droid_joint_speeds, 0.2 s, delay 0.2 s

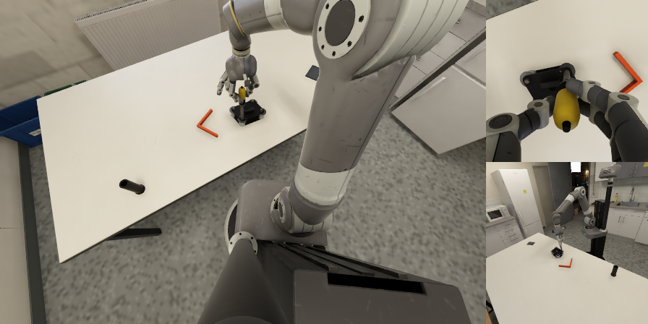R joints -9 19 19 103 -26 69 -94, 533 215 215, 2 1 -100, -26 96 0, 20, tips 0 -24 175, 30 7 177, 0 20 177, -30 94 177. Torso joints 673. Base. Head 5 68. Camera -4 161 757, 37 3 -93, 9 -100 0

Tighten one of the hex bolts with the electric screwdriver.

[0.00, 0.00, 0.00, 0.00, 0.00, 0.00, 0.00, 0.96, 0.000, 0.000, 0.000, 0.000, 0.000, 0.000, 0.000, 0.000, 0.000, 0.000, 0.000, 0.000, 0.000, 0.000, 0.000, 0.00, 0.00, 0.00]
